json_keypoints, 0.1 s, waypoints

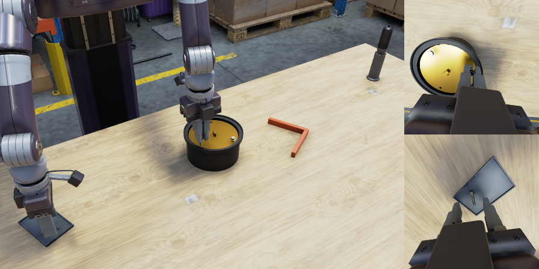R 526 -371 799, -1 1 -100, -97 24 1, 46. L 511 51 870, 2 2 -100, -11 -99 -2, 9. Base. Camera 1209 -379 1517, -67 41 -62, 53 85 0
{"right": {"points": [527.3, -372.1, 919.0, 558.0, -378.7, 798.7, 494.3, -363.2, 799.4]}, "left": {"points": [508.7, 48.9, 990.3, 509.7, 36.6, 870.1, 512.8, 65.4, 870.7]}, "base": [0.0, 0.0, 0.000]}

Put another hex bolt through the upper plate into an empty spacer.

{"right": {"points": [527.1, -372.0, 919.1, 557.9, -378.7, 798.8, 494.2, -363.2, 799.5]}, "left": {"points": [508.7, 49.7, 981.1, 511.7, 41.8, 861.0, 508.8, 61.6, 861.3]}, "base": [0.0, -0.7, 0.000]}
